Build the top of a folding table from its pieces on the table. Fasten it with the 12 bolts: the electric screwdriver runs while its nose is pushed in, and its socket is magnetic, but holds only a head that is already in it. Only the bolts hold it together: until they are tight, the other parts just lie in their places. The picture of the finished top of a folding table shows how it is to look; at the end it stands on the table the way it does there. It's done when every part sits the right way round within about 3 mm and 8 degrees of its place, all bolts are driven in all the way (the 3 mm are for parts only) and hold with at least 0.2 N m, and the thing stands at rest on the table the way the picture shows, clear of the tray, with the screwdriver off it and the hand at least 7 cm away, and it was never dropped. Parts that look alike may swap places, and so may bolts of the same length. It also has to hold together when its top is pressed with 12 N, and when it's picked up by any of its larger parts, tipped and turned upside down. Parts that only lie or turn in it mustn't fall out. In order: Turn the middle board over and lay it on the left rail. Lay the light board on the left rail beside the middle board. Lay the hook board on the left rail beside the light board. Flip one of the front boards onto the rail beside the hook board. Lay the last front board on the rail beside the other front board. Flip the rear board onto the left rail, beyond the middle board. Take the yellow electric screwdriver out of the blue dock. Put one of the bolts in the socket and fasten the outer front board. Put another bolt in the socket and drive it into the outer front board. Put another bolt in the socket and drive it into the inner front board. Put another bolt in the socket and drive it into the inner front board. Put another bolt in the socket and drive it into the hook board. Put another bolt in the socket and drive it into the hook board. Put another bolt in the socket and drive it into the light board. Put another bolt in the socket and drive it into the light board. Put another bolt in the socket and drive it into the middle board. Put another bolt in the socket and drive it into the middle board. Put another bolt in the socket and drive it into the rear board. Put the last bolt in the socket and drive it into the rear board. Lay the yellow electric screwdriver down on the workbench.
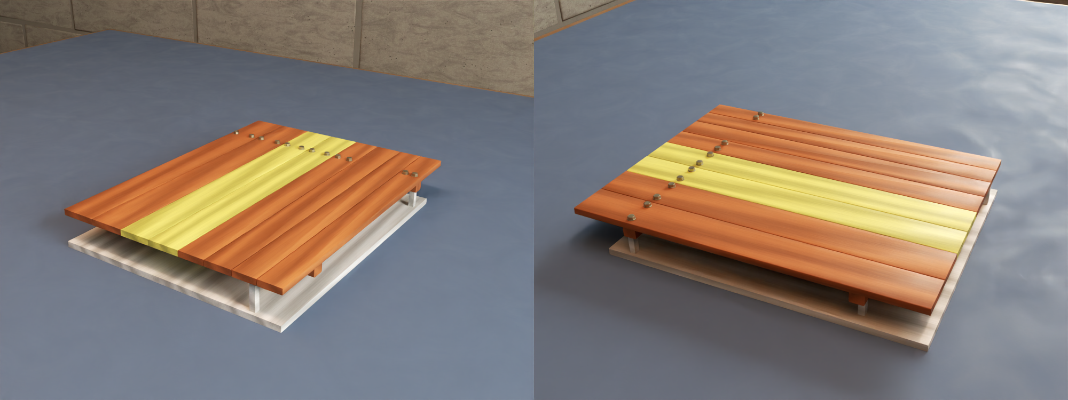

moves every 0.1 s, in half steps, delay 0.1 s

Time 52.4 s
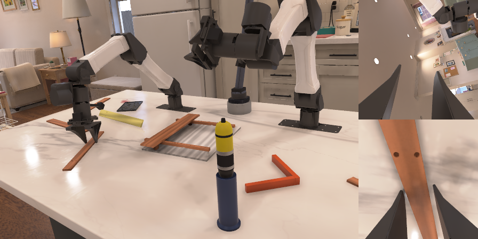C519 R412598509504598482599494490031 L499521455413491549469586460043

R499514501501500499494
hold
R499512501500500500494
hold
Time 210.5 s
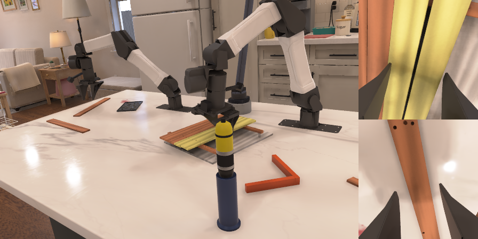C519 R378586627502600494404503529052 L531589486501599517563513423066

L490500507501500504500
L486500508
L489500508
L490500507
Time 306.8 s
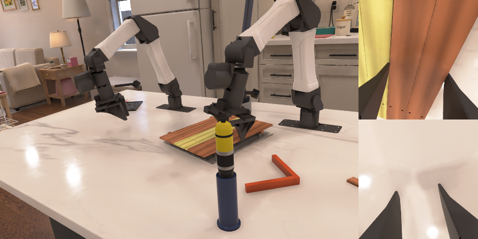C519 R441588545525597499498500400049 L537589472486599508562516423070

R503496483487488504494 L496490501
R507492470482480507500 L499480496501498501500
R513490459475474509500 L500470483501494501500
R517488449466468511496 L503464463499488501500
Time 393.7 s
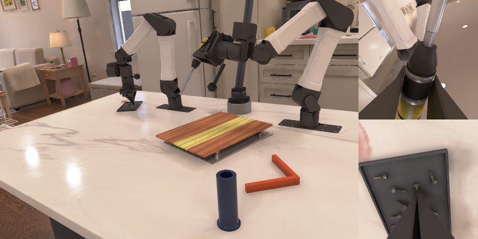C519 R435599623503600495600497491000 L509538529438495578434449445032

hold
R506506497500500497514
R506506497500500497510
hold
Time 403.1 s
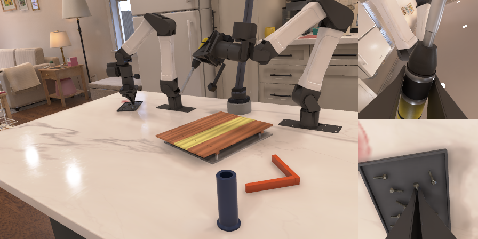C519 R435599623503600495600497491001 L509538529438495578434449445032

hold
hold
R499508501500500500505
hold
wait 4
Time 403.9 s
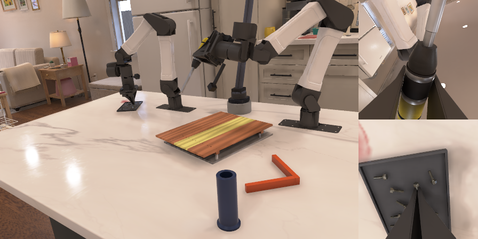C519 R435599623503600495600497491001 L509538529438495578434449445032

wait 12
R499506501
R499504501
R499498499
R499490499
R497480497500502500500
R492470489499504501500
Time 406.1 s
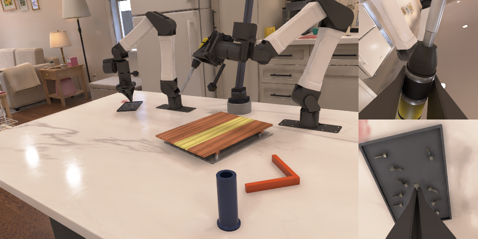C519 R434593616504599490599494485002 L509538529438495578434449445032

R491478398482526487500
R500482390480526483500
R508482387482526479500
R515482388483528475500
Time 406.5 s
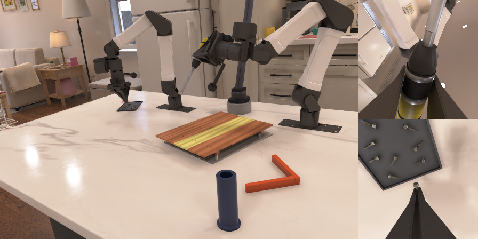C519 R432588596510597476594483470002 L509538529438495578434449445032

R523482387486526472500
R530480388489524469505
R538476388493524467500
R544476391494524466500
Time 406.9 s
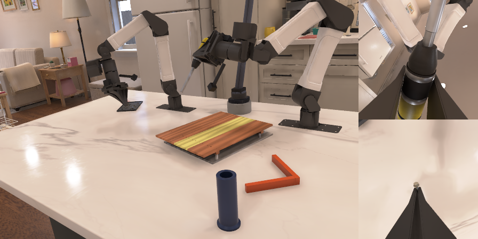C519 R437585574522591465582463457002 L509538529438495578434449445032

R552476394497522463500
R555474397500522460500
R559474401506520460500
R565472404508520460500
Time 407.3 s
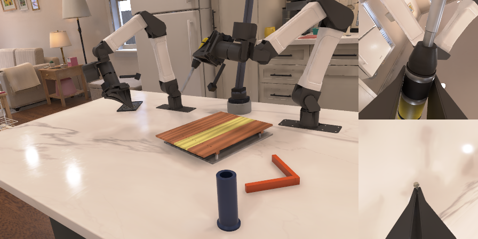C519 R447580554538583459563444446002 L509538529438495578434449445032

R572474408511518458500
R578474411516518456500
R581478414518516456500
R585480418523514458500
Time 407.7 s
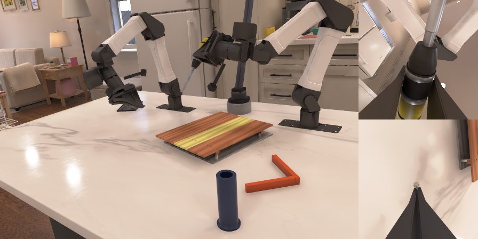C519 R461575536555573460539435434002 L509538529438495578434449445032

R588480424525512458500
R586478431527512459500
R582476438528510463500
R575476450525508469500
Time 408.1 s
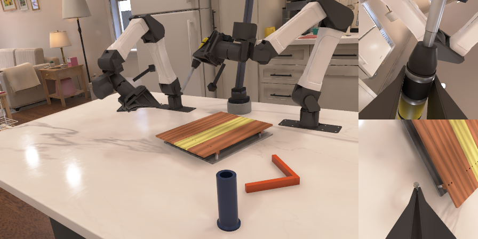C519 R478571522572561467514441421002 L509538529438495578434449445032

R564476465520506475500
R548476480514504483500
R534478489510502490500
R521482496506500494500
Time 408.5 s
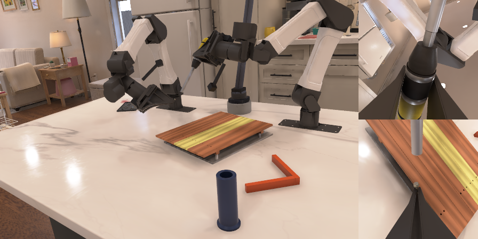C519 R490566516580554473503451413002 L509538529438495578434449445032

R511486500
R506488500
hold
hold
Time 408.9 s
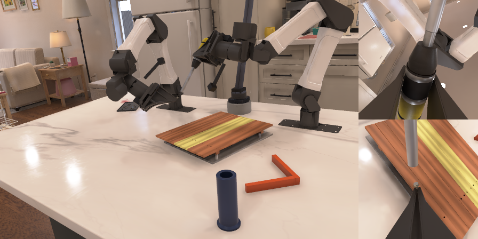C519 R491565516580553474503452412002 L509538529438495578434449445032

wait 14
R504492501
R506492503
R510492504
R513490507
R514488508
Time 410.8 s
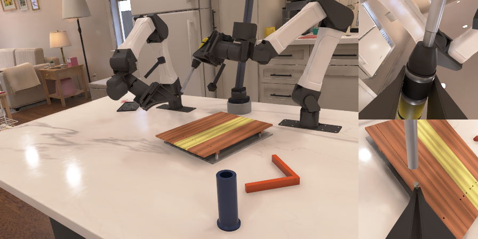C519 R492564516580553474503452412002 L509538529438495578434449445032

R513490507
R511492506
R510492504
hold
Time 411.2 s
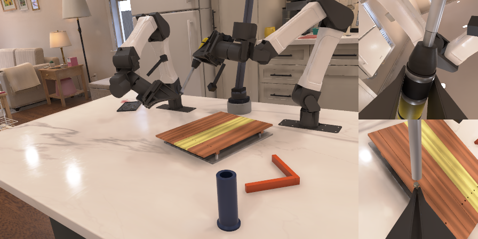C519 R494563518580553474503452412002 L509538529438495578434449445032

hold
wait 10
R503494500
R504490501
R506490503500500500500
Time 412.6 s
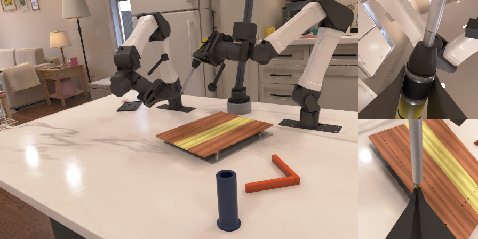C519 R495562518580553474503452412002 L509538529438495578434449445032

R506490503
R506490503500500497500 L497464500496500518500
R507486501500500494500 L496468499496498516500
R508484500500502494500 L496472499499498513500
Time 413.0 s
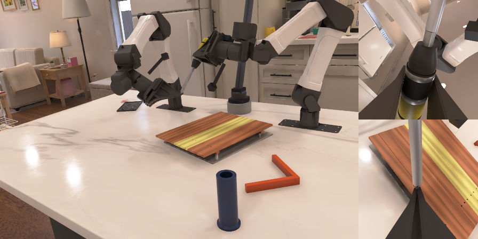C519 R495562518580554474503452412002 L509538529438495578434449445032

R507484496501502493500 L496474496499498510500
R506484494 L499476501499500510500
R507482493499502493500 L500480503
L497478497
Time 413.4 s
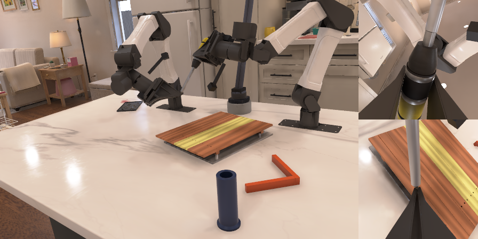C519 R495561518581553474502453412002 L509538529439495579434449445032

R507484496499500493500 L494476494499498510500
hold
hold
hold
hold
L496476499499498510500
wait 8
R507486496501502493500 L496476496
R508486497504504493500 L494476494
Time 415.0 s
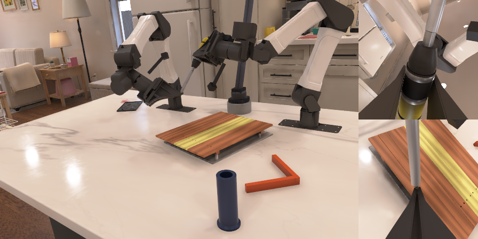C519 R495561518581553474503453412002 L509538529438495578434448445032

R507486499508506492500 L493478496
R508486500510506490500 L492478494499496510500
R508484503513508490500 L492478494
R508484503514508489500 L490478493500494511500
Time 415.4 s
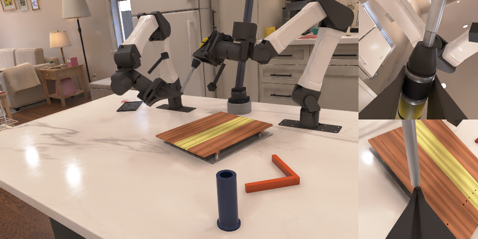C519 R495561518580554475500457410002 L509538528438495578435449445032

R508484506510510487500 L490476493501490513500
R508484506503514486500 L492476489503484517500
R511486506496516484500 L492476489506480520500
R510484504490518484500 L492472486507476521500
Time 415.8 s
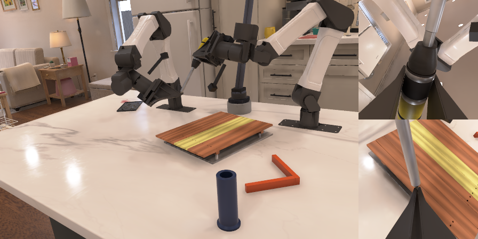C519 R495562518580552471492461408002 L509539529435492576437449441032

R508482503487518484500 L492468486507474521500
R507482504487518484500 L492466486509472523500
R508484506487518484500 L492468486510474521500
R510486507489518486500 L493466487510474521500
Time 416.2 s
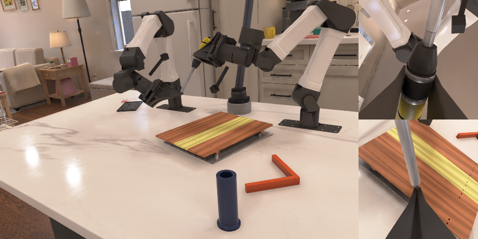C519 R495562518578545457479454414002 L508539528426484566448450430032

R508488506486518486500 L496466487510474521500
R508490506486516486500 L496466487510474521500
R510490507484514487500 L497466489510476521500
R508490508486514489500 L496464490511476523500
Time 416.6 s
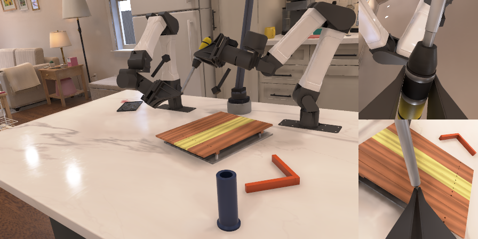C519 R495562519574537443465449421002 L508539527419477554460453421032

R508490508487512490500 L497464492511478523500
R508490508490508490500 L499466490510480521500
R507488507493500493500 L500468492506484517500
R510484507494492494500 L500470492
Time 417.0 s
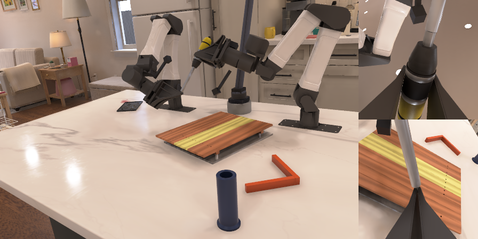C519 R495562519569531435456446428002 L507539527415470543472457414032

R508482506497490494500 L499472490501496510500
R504482504499490496500 L499476490499500507500
R501486501500492497500 L500474492499502507500
R501492499499494499500 L500472492497502508500
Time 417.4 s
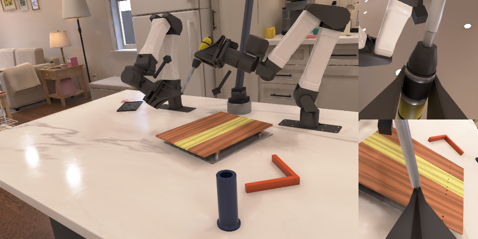C519 R495562520571533437459447426002 L507539527415471544471456415032

R500498497500498500500 L501462493499500513500
R496502496500502503500 L504450496500500517500
R496504496501502504500 L507440499501500521500
R494508497503502506500 L511430500501500524500
L511426500501500527500
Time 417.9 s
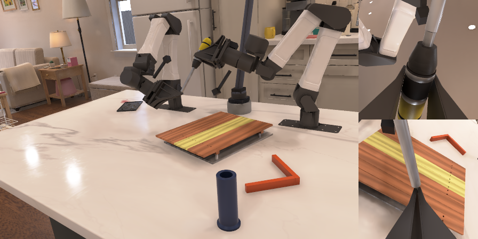C519 R495562519571534438459448425002 L507539527416471546469456416032

R494510497 L513422499500500528500
hold
hold
L510424501501500530500
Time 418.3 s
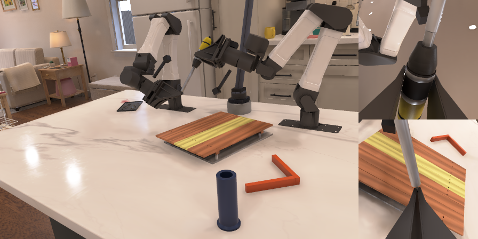C519 R495562519571534438460447425002 L508538527416471546469456416032

hold
L510428499
hold
hold
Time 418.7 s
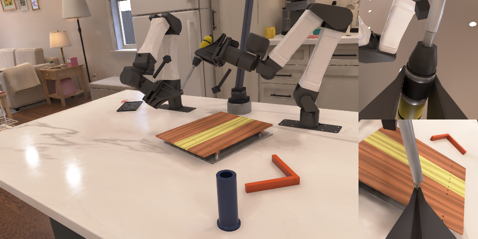C519 R495563519571534438460447425002 L508537527417470546470456416032

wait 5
R494508497 L507438499
R496506499501502501500 L506442497500498523500
R499502499 L506448497500498520500
R500500500500500500500 L503454494500498517500
R499498501 L503454497500498517500
hold
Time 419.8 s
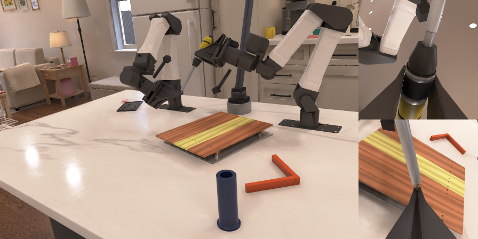C519 R495562519571534438460447425002 L508538527416471546469455416032

hold
hold
L504444496
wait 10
R500498500499500499500 L503446494
R500494500499498499500 L503450494501498518500
R501492501497498497500 L501456493501496516500
R504490501 L500464492500496514500
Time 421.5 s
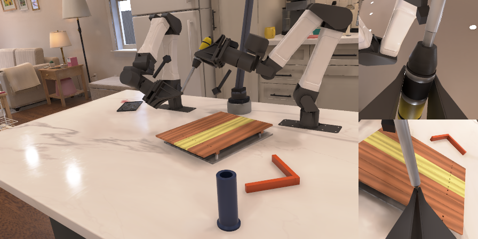C519 R495562519571534438460447425002 L507538527416472546469455416032

R503488503499496496500 L497468489499498510500
R501486501501492499500 L499470493497504508500
R503486500504488501500 L500470492494508508500
R500486497507484504500 L503468492493512507500
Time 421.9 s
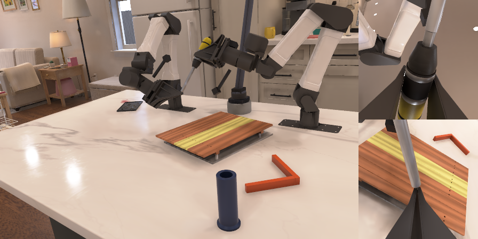C519 R496562519573536441463449423001 L507539527417474550465454418032

R503488497510482504505 L503466492492514506500
R503488497510482504500 L501466493490514504500
R503490500510482504500 L500466494489514506500
R503490500511482503500 L499466493489514506500
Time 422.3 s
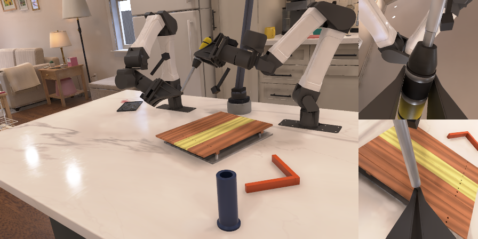C519 R495561519576544453474454415002 L508538528423480561454451426032

R504492499511482503500 L499466493487514507500
R504492499511482503500 L499466493487514507500
R504492499511482503500 L499466493487514507500
R506494500511482503500 L497464494489514508500
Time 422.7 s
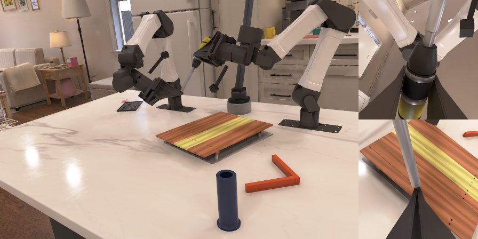C519 R495561519579550466486460409001 L509538528431489572442448437032

R504494501511482503500 L497468494487514510500
R506494503511482503500 L496468496486514508500
R507494501508486503500 L494468494489510508500
L492470492
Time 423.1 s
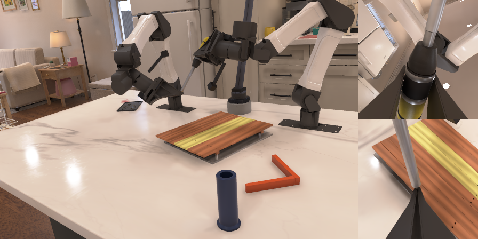C519 R496560518581555479498467406001 L510538529441497580433447448032

R506492503501500496500 L490472490497496514500
R507490501499504493500 L487474490499490516500
R507490501497506492500 L487474490501488516500
R506490503496506493500 L489472489501486518500
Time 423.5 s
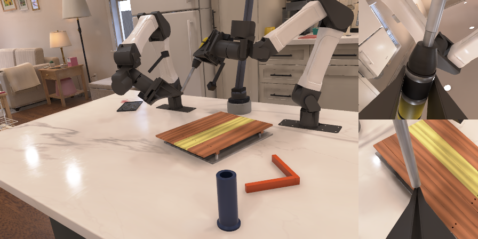C519 R496561518580556479498466406001 L509538529441497581432448448032

R506490503497506494500 L492468492
R503496503499504499500 L494462494499492521500
R499502501499502501500 L497456497499496521500
R496506499497500503500 L500452500497500523500
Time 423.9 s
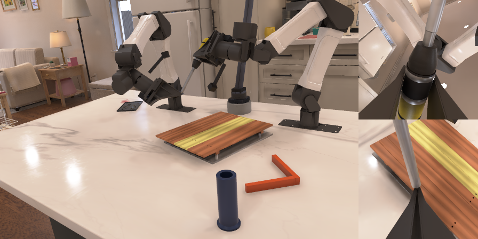C519 R495561518580555475495465406001 L509538529439495579434448445032

R493508499497500506500 L501448501496500524500
R492510500 L503446506496502524500
R492512500
hold
R490512499499500507500 L501444501
L503444503
hold
hold
R490512499
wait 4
R492510500 L503446503
R494508500499500504515 L501448501497500523500
hold
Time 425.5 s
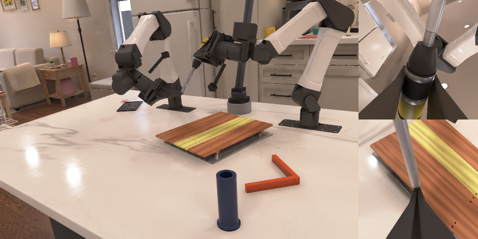C519 R495561518580555475495465407001 L510538529439495579434448446032

hold
L501450501
hold
hold
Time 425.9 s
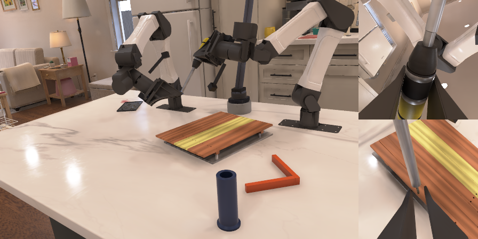C519 R495561518580555475495465407016 L509538529439494579434448445032

hold
L501452501
hold
hold
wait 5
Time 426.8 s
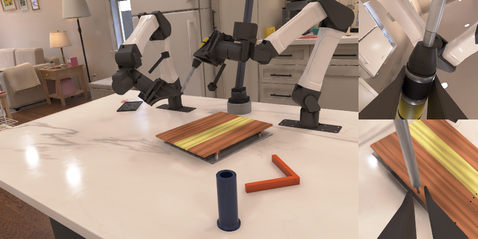C519 R495561518580555475495465407016 L510538529439494579434448446032

hold
hold
hold
hold
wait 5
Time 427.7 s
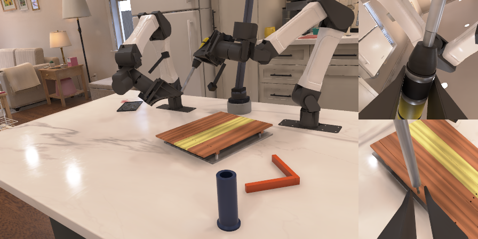C519 R495561518580555475495465407016 L510538529439494579434448446032

hold
hold
hold
hold
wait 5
